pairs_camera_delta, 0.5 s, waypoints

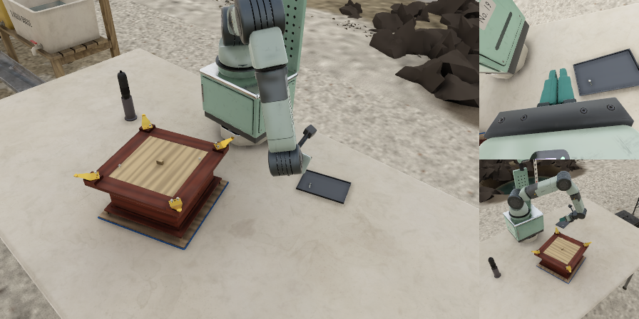R 164 -8 1118, 25 -5 97, 88 43 -21, 6. Camera 1583, 0 -77 -64

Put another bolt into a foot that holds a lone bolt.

position x=-173 y=-17 z=-75 rotation rx=-9.1 ry=-5.8 rz=+31.0 grip=-6
